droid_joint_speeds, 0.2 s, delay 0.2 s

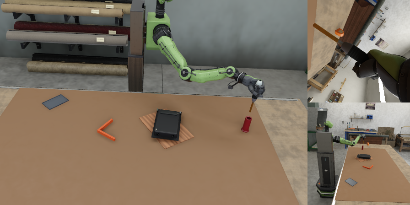R joints 46 52 62 -35 -57, 609 -737 1081, 15 -99 -5, 99 15 -4, 0, tips 35 64 103, 20 38 68, 6 37 67, -9 34 61. Torso joints 592. Base. Camera 9 -2008 1953, 1 80 -60, 100 2 4

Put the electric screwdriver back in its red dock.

[-0.10, -0.05, -0.02, 0.14, 0.05, 1.00, 0.000, 0.000, 0.000, 0.000, 0.000, 0.000, 0.000, 0.000, 0.000, 0.000, 0.000, 0.000, 0.000, 0.000, 0.000, 0.00]
